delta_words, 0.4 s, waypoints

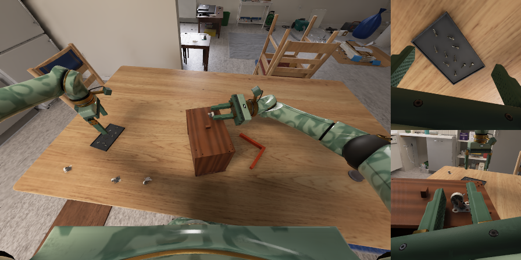R 74 359 342, -99 0 -17, -16 -27 95, 30. L -414 456 377, 0 100 0, 38 0 -93, 108. Base. Head 0 54. Camera 565, 0 81 59, 100 0 0

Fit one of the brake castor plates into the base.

R right 12 up 11 away 3 tipright 1 open 4 L right 0 B500500500 E500499
